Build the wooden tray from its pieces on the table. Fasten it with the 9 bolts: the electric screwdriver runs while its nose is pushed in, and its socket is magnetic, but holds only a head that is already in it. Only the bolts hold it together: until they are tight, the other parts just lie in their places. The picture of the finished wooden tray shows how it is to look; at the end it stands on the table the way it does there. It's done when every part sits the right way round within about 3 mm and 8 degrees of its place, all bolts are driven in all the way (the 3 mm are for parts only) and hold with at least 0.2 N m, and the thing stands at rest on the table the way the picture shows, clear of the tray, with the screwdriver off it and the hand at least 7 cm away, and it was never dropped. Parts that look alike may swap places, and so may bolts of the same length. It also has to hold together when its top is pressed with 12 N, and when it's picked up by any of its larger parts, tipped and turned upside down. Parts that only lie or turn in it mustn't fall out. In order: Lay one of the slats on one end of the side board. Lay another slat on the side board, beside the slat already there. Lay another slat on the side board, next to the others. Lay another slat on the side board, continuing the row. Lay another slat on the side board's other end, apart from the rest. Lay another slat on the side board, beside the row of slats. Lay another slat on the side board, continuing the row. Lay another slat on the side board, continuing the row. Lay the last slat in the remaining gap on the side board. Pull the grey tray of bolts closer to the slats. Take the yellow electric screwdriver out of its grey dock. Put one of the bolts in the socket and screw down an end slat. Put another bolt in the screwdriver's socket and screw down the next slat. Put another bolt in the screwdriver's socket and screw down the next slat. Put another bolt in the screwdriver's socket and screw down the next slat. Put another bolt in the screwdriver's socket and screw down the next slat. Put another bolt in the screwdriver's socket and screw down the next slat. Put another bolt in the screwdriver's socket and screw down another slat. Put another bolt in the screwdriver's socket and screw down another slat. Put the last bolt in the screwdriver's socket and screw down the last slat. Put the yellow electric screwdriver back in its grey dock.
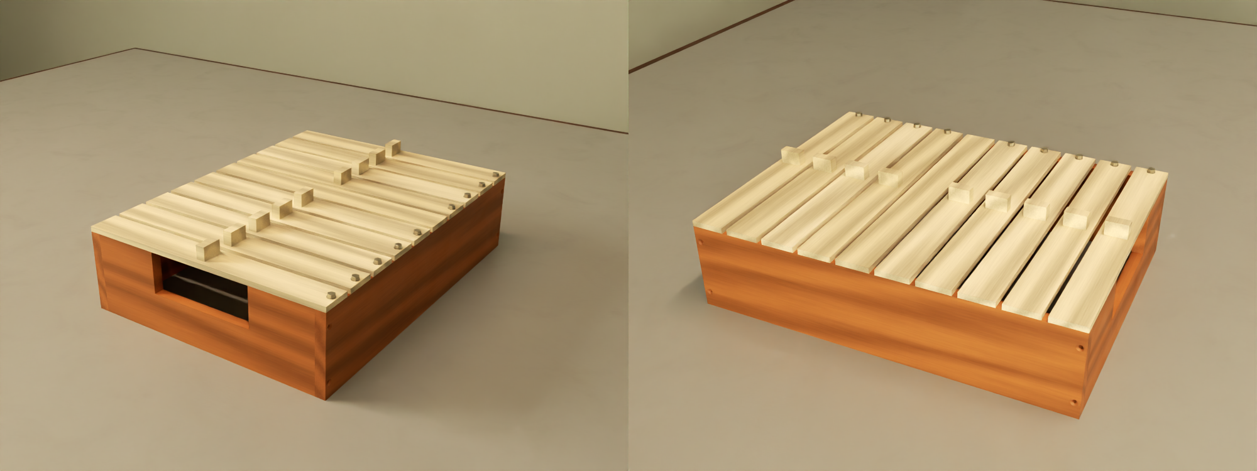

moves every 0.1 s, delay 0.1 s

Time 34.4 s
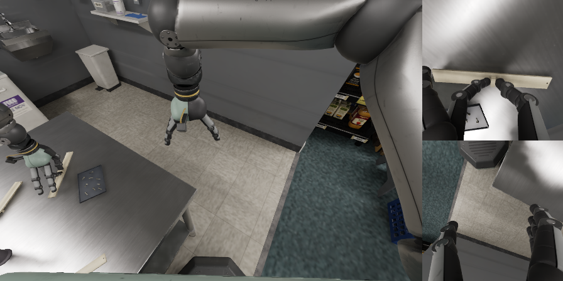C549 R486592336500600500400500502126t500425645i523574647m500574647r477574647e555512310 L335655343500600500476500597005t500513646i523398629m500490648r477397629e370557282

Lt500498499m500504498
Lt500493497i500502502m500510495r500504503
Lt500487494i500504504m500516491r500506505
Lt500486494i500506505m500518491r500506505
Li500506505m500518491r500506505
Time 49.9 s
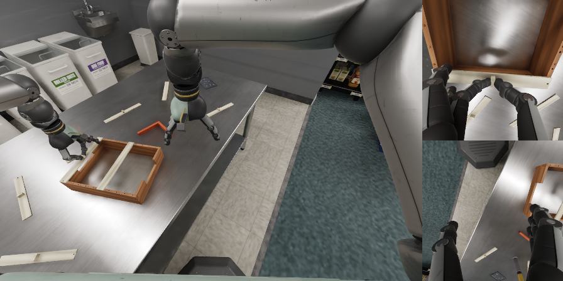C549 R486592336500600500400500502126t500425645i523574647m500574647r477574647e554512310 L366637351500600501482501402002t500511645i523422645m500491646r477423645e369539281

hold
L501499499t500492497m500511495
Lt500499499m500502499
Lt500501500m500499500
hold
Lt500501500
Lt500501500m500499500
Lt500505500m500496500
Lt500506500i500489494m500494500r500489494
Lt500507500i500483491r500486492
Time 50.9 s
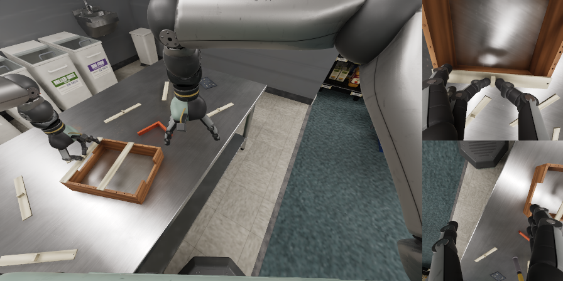C549 R486592336500600500400500502126t500425645i523574647m500574647r477574647e554512310 L366637351500600501482501402011t500515644i523420644m500487647r477421644e369539281

Lt500506500m500497500r500486492
Lt500505500i500487491r500488492
Li500493494m500499500r500490493
L501497499t500503501i500494495m500498500r500492494
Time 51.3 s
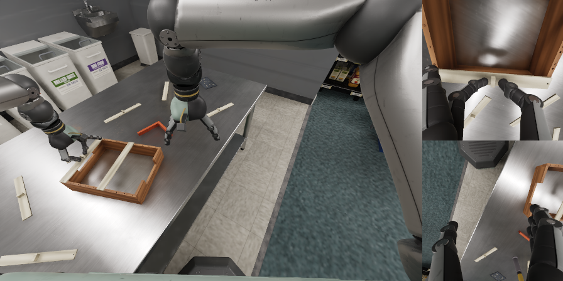C549 R486592336500600500400500502126t500425645i523574647m500574647r477574647e554512310 L366637351500600501482501402019t500521644i523402633m500484646r477404634e369539281

L501493499t500500501i500495496m500499500r500493495
L502487499m500498500
L502480499
L501478499m500498500
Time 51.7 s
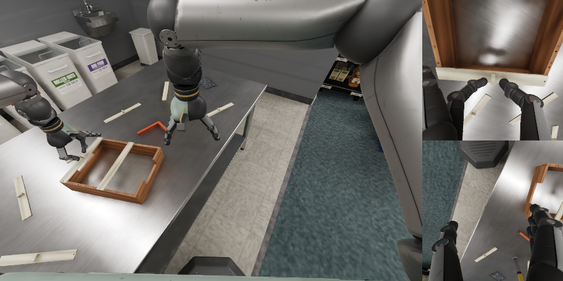C549 R486592336500600500400500502126t500425645i523574647m500574647r477574647e554512310 L366632351500600501482501402021t500521645i523398630m500482646r477397629e369538280

L501482499
L501488499
hold
hold
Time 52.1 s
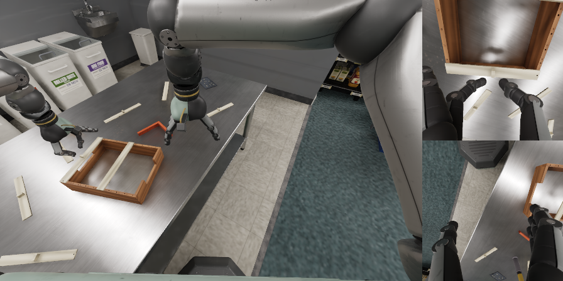C549 R486592336500600500400500502126t500425645i523574647m500574647r477574647e554512310 L366627351500600501482501402022t500521645i523398630m500481647r477397629e369536279

hold
hold
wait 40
L500498498501502500500
L497497496501507501500
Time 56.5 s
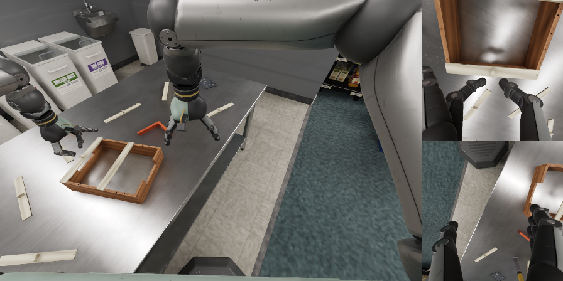C549 R486592336500600500400500502126t500425645i523574647m500574647r477574647e554512310 L366627351500600501481501402022t500521645i523398630m500481647r477397629e369536279

L492496494501514502500t500501500m500499500
L486495491502524504500
L481496489503533506500t500502500m500498500
L477497488503538507500
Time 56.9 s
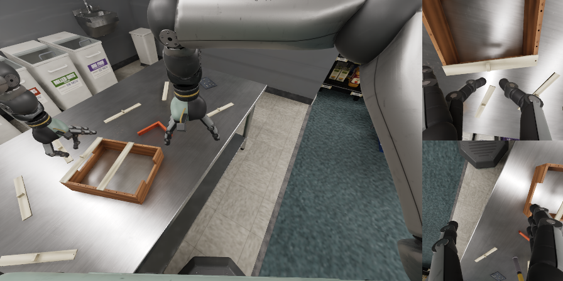C549 R486592336500600500400500502126t500425645i523574647m500574647r477574647e554512310 L360626348495600505449502414024t500521645i523398630m500480647r477397629e366536273

L475499490502541508500t500502500m500498500
L473501493501542510500
L472502496500542511500t500502500m500498500
L471503498499543512500m500499500e495511490
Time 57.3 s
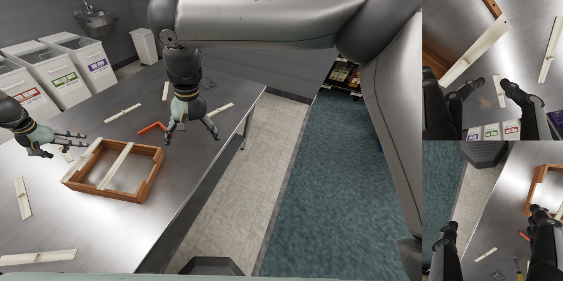C549 R486592336500600500400500502126t500425645i523574647m500574647r477574647e554512310 L348627345487598512409493459028t500523645i523398630m500478647r477397629e362538266

L472503501498543512500t500502500m500498500
L472505502497543513500m500499500e496512495
L473505506497543514500m500499500
L473507507496542515500e499509501
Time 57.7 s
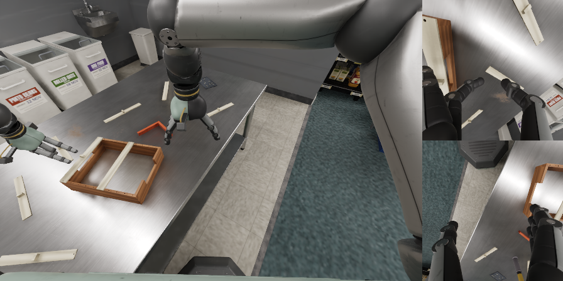C549 R486592336500600500400500502126t500425645i523574647m500574647r477574647e555512311 L335630347479596519406475521031t500525645i523398630m500477647r477397629e360544262

L474506511495542516500
L476506515493542517500
L479505517493542518500e504505512
Re497500501 L481507519492542519500
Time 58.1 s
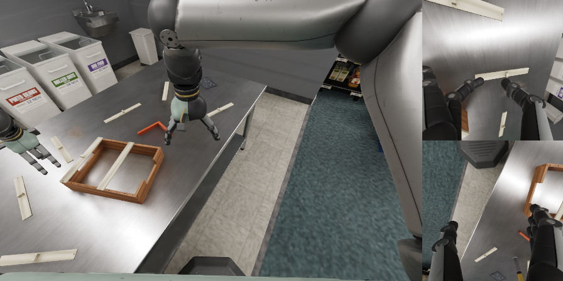C549 R486591336500600500400500502126t500425645i523574647m500574647r477574647e555511310 L324632354470592526445461574031t500525645i523398630m500477647r477397629e361544265

L482507520491540519500e506508516
Re497498501 L485507523490540520500
L487511523489540521500e508512520
L491506527489538521500
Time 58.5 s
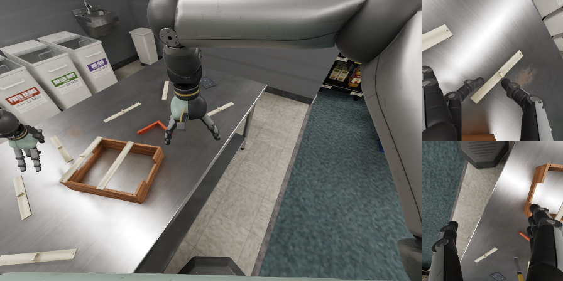C549 R486591336500600500400500502126t500425645i523574647m500574647r477574647e555512310 L316636364461586533508467594031t500525645i523398630m500477647r477397629e364547272

L493510523488536521500e511514521
Re497499501 L496507523489532520500
L498507518490527517500e510513517
Re498497502 L500504513493519512500
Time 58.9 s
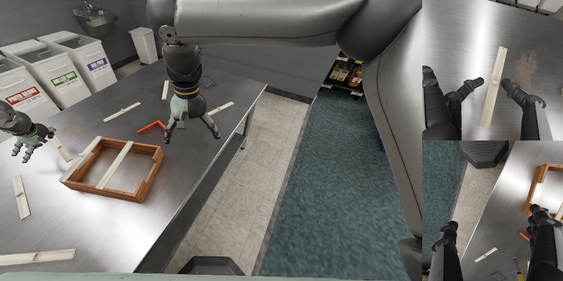C549 R486590336500600500400500502126t500425645i523574647m500574647r477574647e555511310 L313639374455580539558493581031t500525645i523398630m500477647r477397629e368550280

L500506503496510507500e504511505
hold
L501501497
hold
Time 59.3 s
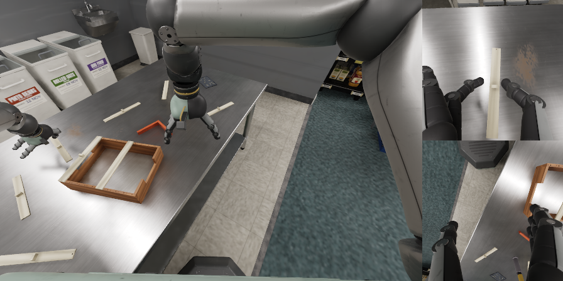C549 R486590336500600500400500502126t500425645i523574647m500574647r477574647e555511310 L313640375453579540565500576031t500525645i523398630m500477647r477397629e369551281

hold
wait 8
L501499499
L502505499498500499500
L504512499497500497500e509513513
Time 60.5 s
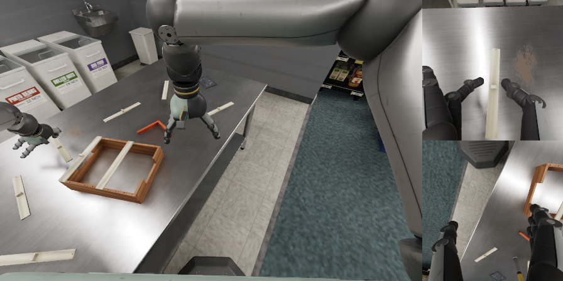C549 R486590336500600500400500502126t500425645i523574647m500574647r477574647e554511310 L313641376454580539565500576031t500525645i523398630m500477647r477397629e369552282

L505520499495500495500
L505525497495500494500
L505521499496500495500
L502514498
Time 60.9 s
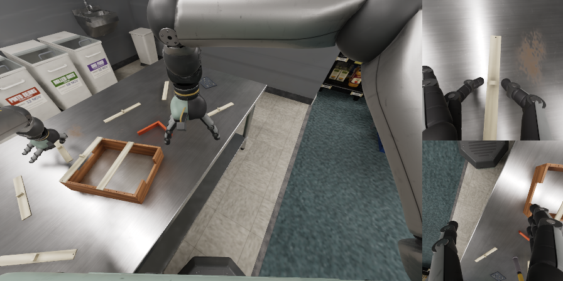C549 R486591336500600500400500502126t500425645i523574647m500574647r477574647e555511310 L315652375460585534565500576031t500525645i523398630m500477647r477397629e375560289

L502508498
L501503497
L501500498
hold
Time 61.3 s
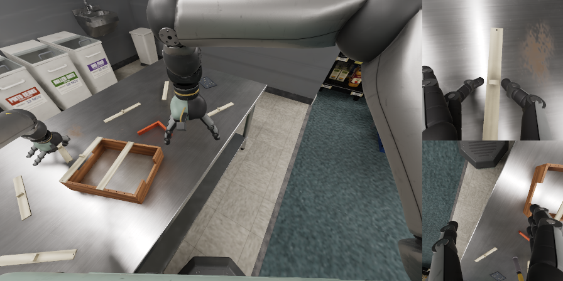C549 R486591336500600500400500502126t500425645i523574647m500574647r477574647e555511310 L315655375461586534565500576031t500525645i523398630m500477647r477397629e376562290

hold
Lt500497500m500502500
Lt500494500m500505500
Lm500505500
Lt500494500m500505500
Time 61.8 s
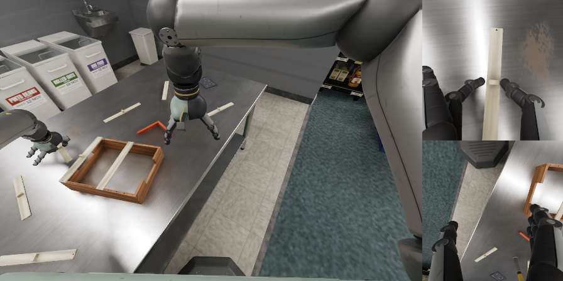C549 R486591336500600500400500502126t500425645i523574647m500574647r477574647e554511310 L315655375461586534565500576024t500521645i523398630m500480647r477397629e376562290

Lt500494500m500505500
Lt500494500m500505500
Lt500494500m500505500
Lt500499500m500506500
Lt500496498m500505498
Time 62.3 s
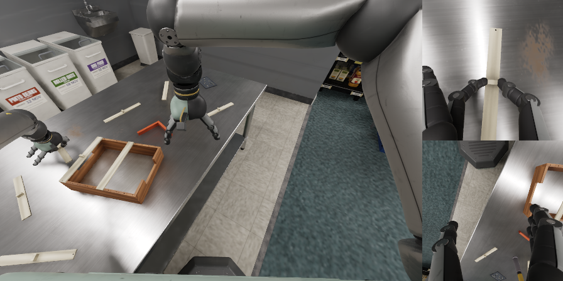C549 R486591336500600500400500502126t500425645i523574647m500574647r477574647e554511310 L315655375461586534565500576015t500517646i523398630m500484648r477397629e376562290

L501499499t500493497i500501501m500510496r500503502
Lt500489495i500505504m500513494r500506505
Li500508507r500506505
Lm500513495r500506505
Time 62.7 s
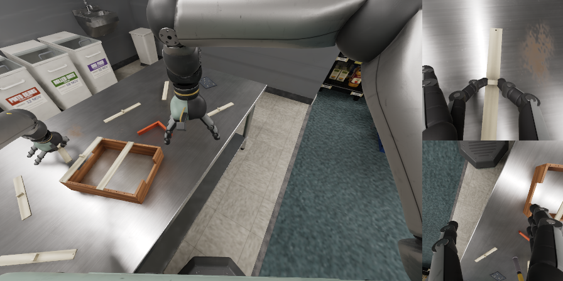C549 R486591336500600500400500502126t500425645i523574647m500574647r477574647e554511310 L315655376461586533565500576013t500516645i523403634m500485647r477402633e376562290

Li500506505r500506505
Li500507505r500507505
Lt500491497i500505503r500507505
hold
